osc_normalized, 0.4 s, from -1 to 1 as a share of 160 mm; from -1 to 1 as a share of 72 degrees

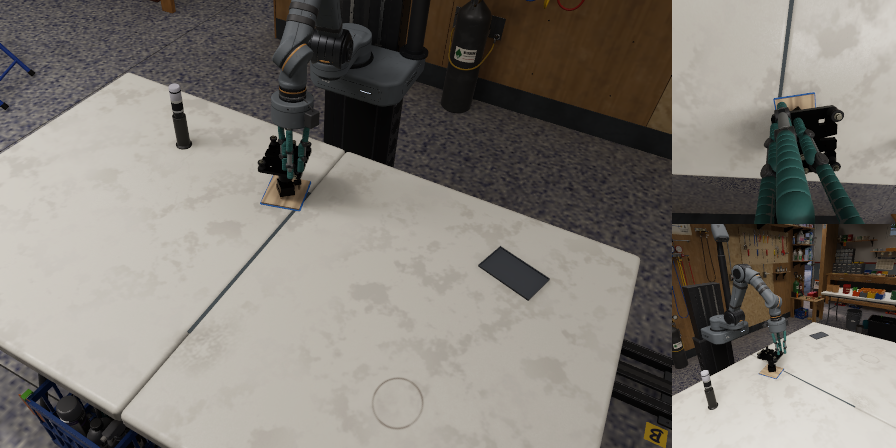R 546 75 140, 12 4 -99, 75 -66 6, 30. Base. Camera 1547 648 1098, -65 -29 -71, -44 90 4

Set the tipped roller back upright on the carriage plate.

[0.000, 0.000, 0.000, -0.006, 0.004, 0.000, 0.99, 0.000, 0.000, 0.000]
